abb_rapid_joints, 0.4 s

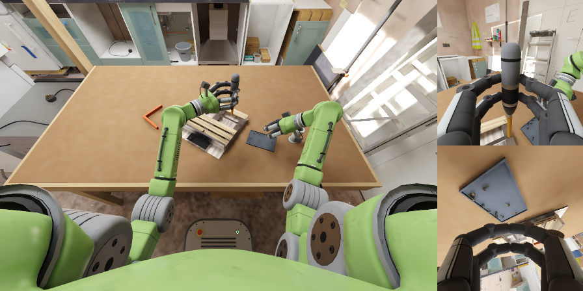R joints 24 -11 71 51 88 -131 -93, 549 -236 850, 29 55 -78, -68 70 23, 0, tips 18 -6 129, 18 5 129, -18 7 130, -18 -7 130. L joints -7 -23 74 62 87 -62 47, 601 -59 1035, 56 -83 -1, -83 -56 -1, 23, tips 18 20 145, 18 -20 145, -18 -19 146, -18 20 146. Torso joints 599. Base. Head 0 58. Camera 102 -1 1431, 53 0 -85, 0 -100 0
T_ROB_R: MoveAbsJ [24.0,-10.5,71.2,50.9,88.0,-131.5,-93.1], vmax, fine, tool0;
T_ROB_R: g_MoveTo 0.0;
T_ROB_R: Set_thumb [18.4,-6.4,129.1];
T_ROB_R: Set_index [18.4,4.5,128.9];
T_ROB_R: Set_middle [-18.4,6.6,130.0];
T_ROB_R: Set_ring [-18.4,-6.5,130.0];
T_ROB_L: MoveAbsJ [-7.2,-22.7,73.8,62.2,86.8,-62.2,46.6], vmax, fine, tool0;
T_ROB_L: g_MoveTo 23.3;
T_ROB_L: Set_thumb [18.3,19.8,145.2];
T_ROB_L: Set_index [18.4,-19.5,145.5];
T_ROB_L: Set_middle [-18.4,-19.2,145.5];
T_ROB_L: Set_ring [-18.4,20.1,145.7];
Set_torso [598.7];
Set_base [0.0,0.0,0.0];
Set_head [0.0,57.9];

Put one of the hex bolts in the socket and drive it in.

T_ROB_R: MoveAbsJ [31.3,-11.4,63.8,53.1,108.3,-121.5,-113.8], vmax, fine, tool0;
T_ROB_R: Set_thumb [18.4,-0.6,125.3];
T_ROB_R: Set_index [18.4,-4.1,123.9];
T_ROB_R: Set_middle [-18.4,-4.0,123.7];
T_ROB_R: Set_ring [-18.4,4.1,123.7];
T_ROB_L: MoveAbsJ [-18.6,-22.0,79.6,61.1,72.6,-55.5,56.7], vmax, fine, tool0;
T_ROB_L: g_MoveTo 8.7;
T_ROB_L: Set_thumb [18.4,-10.9,128.5];
T_ROB_L: Set_index [17.4,22.5,121.5];
T_ROB_L: Set_middle [-19.4,23.8,118.6];
T_ROB_L: Set_ring [-19.4,-23.9,117.7];
Set_base [-0.1,0.1,0.0];
